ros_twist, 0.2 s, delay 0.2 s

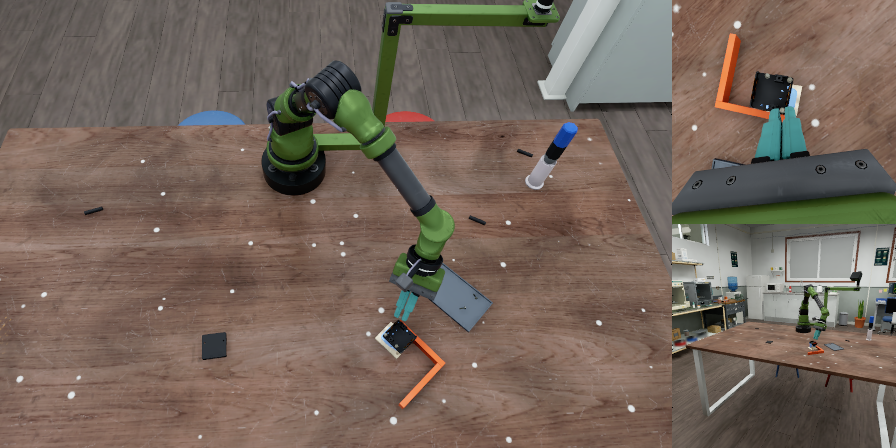R 441 233 82, 43 -22 -87, -47 -88 -1, 6. Camera 773 56 1013, -51 4 -86, 4 100 2

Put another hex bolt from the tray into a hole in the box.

twist: {linear: {x: 0.000, y: -0.001, z: -0.003}, angular: {x: 0.00, y: 0.00, z: 0.00}}
gripper: {position: 0.004}
